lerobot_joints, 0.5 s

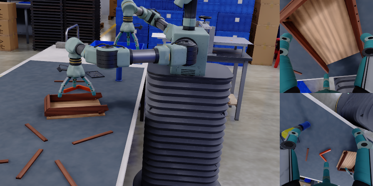R joints 112 61 -85 123 -115 131 108, 372 -290 268, 0 0 -100, 0 100 0, 142, tips 0 -82 147, 71 41 147, -71 41 147. L joints 89 27 -90 80 -126 109 -52, 576 157 100, -1 0 -100, 35 -94 -1, 142, tips 0 96 138, 83 -48 138, -83 -48 138. Torso joints 285. Base. Camera 162 1674 652, 5 -94 -33, -100 -8 5
{"right_j1.pos": 111.8, "right_j2.pos": 60.6, "right_j3.pos": -85.1, "right_j4.pos": 122.6, "right_j5.pos": -115.2, "right_j6.pos": 130.7, "right_j7.pos": 107.8, "right_grip.pos": 100, "right_thumb_x.pos": 0.0, "right_thumb_y.pos": -81.8, "right_thumb_z.pos": 146.7, "right_index_x.pos": 70.7, "right_index_y.pos": 40.7, "right_index_z.pos": 146.7, "right_middle_x.pos": -70.8, "right_middle_y.pos": 40.7, "right_middle_z.pos": 146.7, "left_j1.pos": 88.6, "left_j2.pos": 27.3, "left_j3.pos": -89.7, "left_j4.pos": 79.5, "left_j5.pos": -126.5, "left_j6.pos": 108.9, "left_j7.pos": -52.4, "left_grip.pos": 100, "left_thumb_x.pos": 0.0, "left_thumb_y.pos": 96.0, "left_thumb_z.pos": 137.7, "left_index_x.pos": 83.1, "left_index_y.pos": -48.1, "left_index_z.pos": 138.2, "left_middle_x.pos": -83.1, "left_middle_y.pos": -48.1, "left_middle_z.pos": 138.2, "t1.pos": 285.0, "forward.pos": 0.0, "left.pos": 0.0, "turn_left.pos": 0.0}

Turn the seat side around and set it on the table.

{"right_j1.pos": 111.2, "right_j2.pos": 60.7, "right_j3.pos": -85.0, "right_j4.pos": 122.9, "right_j5.pos": -115.2, "right_j6.pos": 130.2, "right_j7.pos": 108.2, "right_grip.pos": 100, "right_thumb_x.pos": 0.0, "right_thumb_y.pos": -81.8, "right_thumb_z.pos": 146.7, "right_index_x.pos": 70.7, "right_index_y.pos": 40.7, "right_index_z.pos": 146.8, "right_middle_x.pos": -70.7, "right_middle_y.pos": 40.7, "right_middle_z.pos": 146.7, "left_j1.pos": 79.6, "left_j2.pos": 26.9, "left_j3.pos": -88.0, "left_j4.pos": 76.5, "left_j5.pos": -130.9, "left_j6.pos": 102.9, "left_j7.pos": -52.0, "left_grip.pos": 100, "left_thumb_x.pos": 0.0, "left_thumb_y.pos": 95.9, "left_thumb_z.pos": 137.7, "left_index_x.pos": 83.4, "left_index_y.pos": -48.3, "left_index_z.pos": 138.0, "left_middle_x.pos": -83.4, "left_middle_y.pos": -48.3, "left_middle_z.pos": 138.0, "t1.pos": 288.5, "forward.pos": 0.0, "left.pos": 0.0, "turn_left.pos": 0.0}
